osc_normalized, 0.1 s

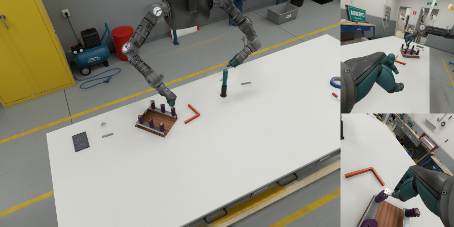R 596 -354 157, 5 -2 -100, 78 63 2, 0, tips 16 38 124, 17 51 125, 6 45 63, -10 43 56. L 417 154 217, -42 -56 -71, -76 64 -6, 19, tips 16 -23 124, 15 -71 125, 6 -44 74, -10 -40 66. Base. Camera 1788 -666 1340, -68 17 -71, 32 94 -8

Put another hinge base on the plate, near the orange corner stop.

[-0.001, -0.002, -0.011, 0.015, -0.002, 0.000, 0.99, 0.000, 0.000, 0.000, 0.000, 0.000, 0.000, 0.000, 0.000, 0.000, 0.000, 0.000, 0.000, 0.000, 0.000, 0.000, 0.000, 0.000, 0.000, 0.62, 0.000, 0.000, 0.000, 0.000, 0.000, 0.000, 0.000, 0.000, 0.000, 0.000, 0.000, 0.000, 0.000, 0.000, 0.000]
